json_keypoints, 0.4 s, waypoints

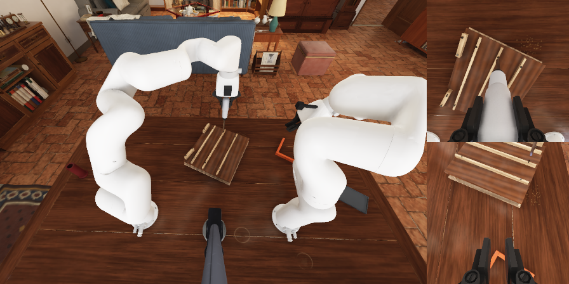R 415 -354 250, 0 64 -77, 100 0 0, 17. L 526 -43 290, 0 0 -100, 0 -100 0, 34. Camera -87 2 799, 59 2 -81, 3 -100 0
{"right": {"points": [415.1, -431.3, 342.0, 396.7, -354.1, 250.1, 433.4, -354.1, 250.1]}, "left": {"points": [526.2, -43.3, 409.7, 526.2, -69.9, 289.7, 526.0, -16.1, 289.8]}}

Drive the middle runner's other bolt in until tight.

{"right": {"points": [415.1, -431.1, 342.0, 396.7, -353.9, 250.1, 433.3, -353.9, 250.2]}, "left": {"points": [527.2, -44.1, 400.0, 527.2, -53.8, 280.0, 527.1, -33.8, 280.1]}}
